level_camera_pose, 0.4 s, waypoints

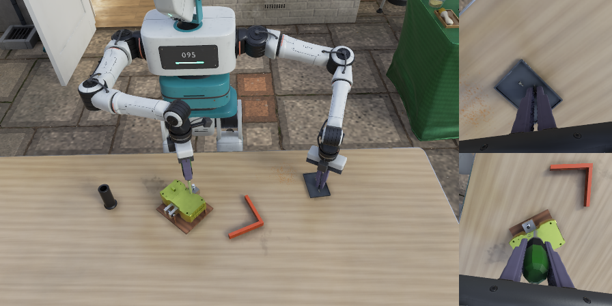R -166 974 791, 0 100 -1, 23 -1 -97, 32. L 316 1157 869, 0 100 0, 87 0 -49, 6. Base. Camera 1173, -2 75 67, 100 3 0
R459743448500600499523499403032 L579789467500600500587500451006 B500500500

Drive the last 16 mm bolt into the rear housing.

R459746448500600499523499403000 L579788467500600500586500449004
